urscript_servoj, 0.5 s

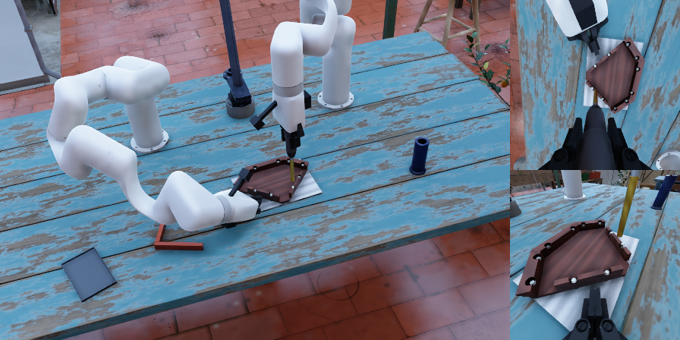R joints -45 74 65 107 -11 58 -106, 480 -81 31, -48 71 -52, 83 56 0, 0. L joints 31 4 6 115 -1 61 137, 453 41 212, 1 1 -100, -98 -18 -1, 33. Camera 1536 -289 1113, -73 15 -67, 27 96 -7
servoj([-0.7864, 1.2843, 1.1274, 1.8728, -0.1959, 1.0123, -1.8544]) # right
rq_move(255) # right
servoj([0.5415, 0.0756, 0.0998, 1.9987, -0.0180, 1.0677, 2.3980]) # left
rq_move(160) # left

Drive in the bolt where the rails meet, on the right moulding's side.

servoj([-0.7811, 1.2878, 1.1105, 1.8766, -0.2056, 0.9960, -1.8551]) # right
servoj([0.5460, 0.1249, 0.1034, 1.9465, -0.0244, 1.0681, 2.4073]) # left
rq_move(255) # left
